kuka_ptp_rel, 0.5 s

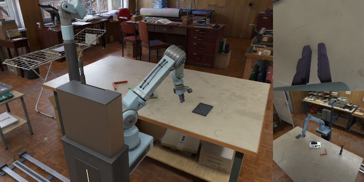R joints 28 48 34 97 -69 65 -66, 594 -109 803, -4 -27 -96, -99 15 -1, 13. Torso joints 431. Base. Camera -696 -570 1543, 75 49 -44, 54 -84 -2

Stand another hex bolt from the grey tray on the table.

PTP_REL {A1 -5.99, A2 0.66, A3 -11.34, A4 -0.57, A5 -13.39, A6 6.54, A7 2.83}
